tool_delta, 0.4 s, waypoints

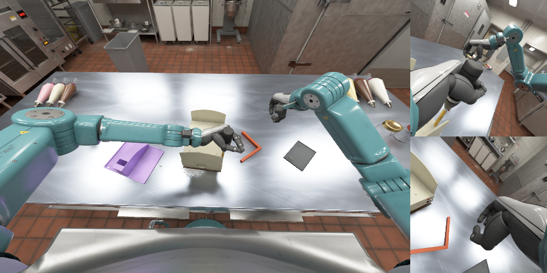R 265 396 378, 0 100 0, 1 0 100, 2, tips 18 34 106, 18 60 108, 6 44 74. L 115 382 224, 78 23 -58, -60 4 -80, 0, tips 14 -42 121, 21 -44 123, 6 -46 123. Base. Head 1 54. Camera 604, 0 81 58, 100 0 0

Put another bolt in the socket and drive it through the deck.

R500500500500500500499t500501501i500500500m500500500 L495501502500499500501t515472484i495532476m499508495 B500500500
